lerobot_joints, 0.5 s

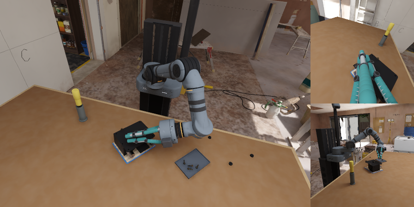R joints -18 -23 51 94 -92 109 62, 581 43 147, 22 -92 -31, -53 -38 75, 14. Torso joints 641. Base. Camera 999 224 704, -76 -16 -63, -26 96 8
{"j1.pos": -18.2, "j2.pos": -22.7, "j3.pos": 51.1, "j4.pos": 94.2, "j5.pos": -92.4, "j6.pos": 109.1, "j7.pos": 62.1, "grip.pos": 11, "t1.pos": 640.7, "forward.pos": 0.0, "left.pos": 0.0, "turn_left.pos": 0.0}

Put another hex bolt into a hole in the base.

{"j1.pos": -15.0, "j2.pos": -25.7, "j3.pos": 55.8, "j4.pos": 97.5, "j5.pos": -96.8, "j6.pos": 111.5, "j7.pos": 85.3, "grip.pos": 8, "t1.pos": 640.7, "forward.pos": 0.0, "left.pos": -0.1, "turn_left.pos": 0.0}
